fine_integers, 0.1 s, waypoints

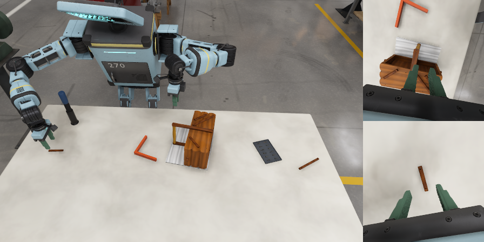R 513 -356 834, 0 0 -100, 100 6 0, 55. L 400 311 1053, 0 0 -100, -98 17 0, 24. Base. Camera 1283 387 1823, -70 -4 -71, -5 100 0
51255,-35645,83370,-21516,-22832,-12,5500,39983,31099,105289,-20173,24034,-40,2352,0,0,0

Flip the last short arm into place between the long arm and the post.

51379,-35888,82639,-21297,-23091,-55,5398,39941,31127,105292,-20202,24051,-36,2273,-3,-13,0
